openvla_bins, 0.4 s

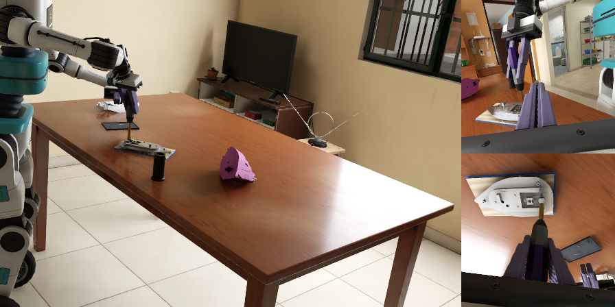R -391 -176 2158, 8 72 69, -90 -24 36, 29. L -474 -219 2274, 12 33 -94, -99 -7 -15, 2. Base. Camera 726, 12 -94 -32

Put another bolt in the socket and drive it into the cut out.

128 119 125 128 128 128 38 128 128 128 128 128 128 0 128 128 128
